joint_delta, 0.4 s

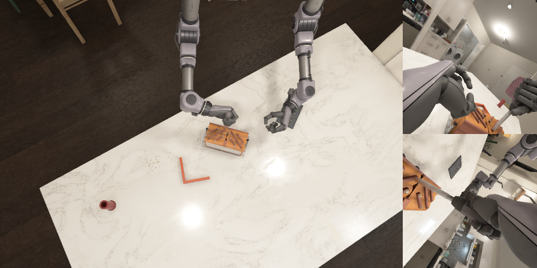R joints -2 7 82 -95 69 1, 473 -77 256, 83 50 -26, -53 84 -8, 0, tips 64 97 78, 20 32 76, 5 29 63, -10 28 59, -27 39 71. L joints -10 4 89 103 -41 -29, 436 70 197, 22 -96 -19, -96 -19 -18, 1, tips 15 -35 108, 22 -58 110, 5 -44 74, -11 -40 66, -27 -38 59. Torso joints 630. Base. Camera 820 -215 1358, -29 0 -96, 2 100 0

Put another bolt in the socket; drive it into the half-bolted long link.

R500506544489511544500t501498502i500500494m500502496r500501497l500500498 L500500500500500501500t500500500i500500500m500500499r500500499l500500500 B500500500
